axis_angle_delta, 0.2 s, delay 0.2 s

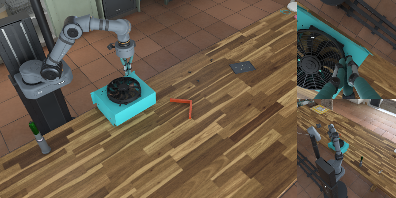R 390 433 192, -1 0 -100, -97 25 1, 5. Base. Camera 1436 -143 1205, -57 39 -72, 59 80 -4

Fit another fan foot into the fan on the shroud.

position: 0.2 0.0 -0.3; rotation: 0.44 -0.31 -0.85 0.2; gripper: 0.0
base: 0.0 0.0 0.0
